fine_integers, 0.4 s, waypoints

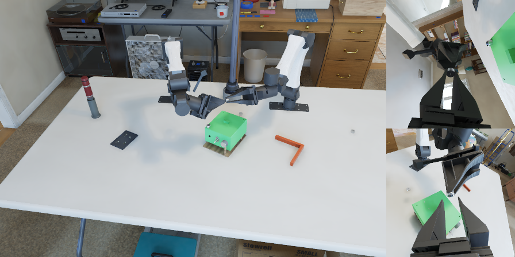R 369 -19 227, -22 87 -44, 76 44 49, 32. L 354 10 226, 52 -85 2, 43 24 -87, 17. Camera 1448 96 979, -75 -17 -64, -18 98 -5
36884,-1945,22723,-8223,-20877,-11384,3228,35450,1029,22594,-234,18033,-15839,1691

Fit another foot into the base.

36096,-645,22787,-8258,-20811,-11507,3228,35448,1024,22600,-261,18035,-15817,1532
